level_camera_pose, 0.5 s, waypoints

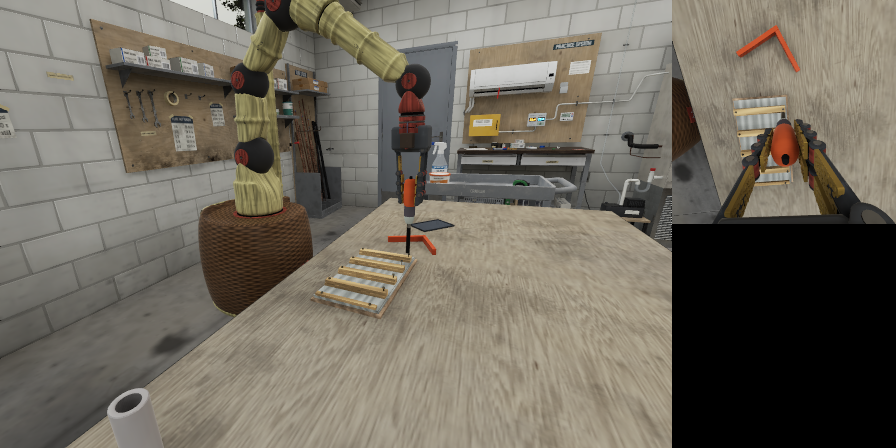R 192 174 794, 1 100 0, 87 -1 -49, 33. Base. Camera 1141, -1 29 96, 100 3 0
R548543448501600500587499451033 B500500500

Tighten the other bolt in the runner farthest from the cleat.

R549544450501600499587499451024
